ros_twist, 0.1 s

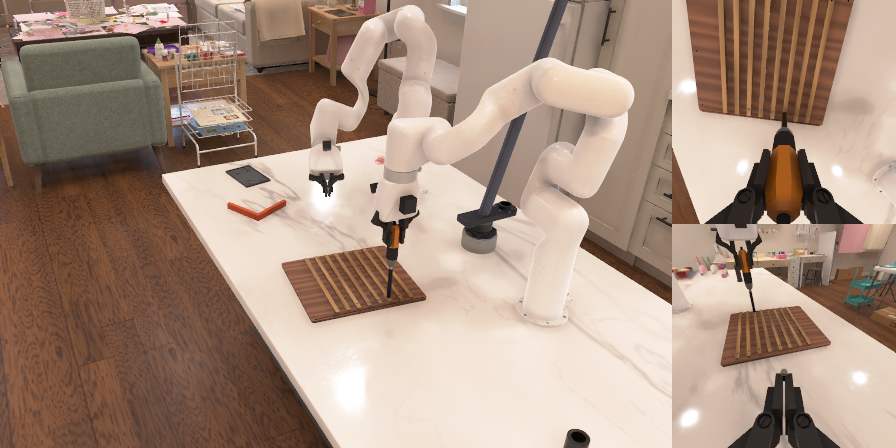R 352 -286 892, 35 86 -36, 93 -37 0, 2. L 381 124 957, 2 0 -100, -100 0 -2, 27. Camera 1141 1253 1740, -41 -77 -49, -89 46 2

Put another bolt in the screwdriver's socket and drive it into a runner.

right_twist: {linear: {x: 0.013, y: 0.024, z: -0.004}, angular: {x: -0.04, y: 0.00, z: 0.09}}
right_gripper: {position: 0.000}
left_twist: {linear: {x: 0.013, y: 0.000, z: 0.025}, angular: {x: 0.00, y: 0.00, z: 0.00}}
left_gripper: {position: 0.001}
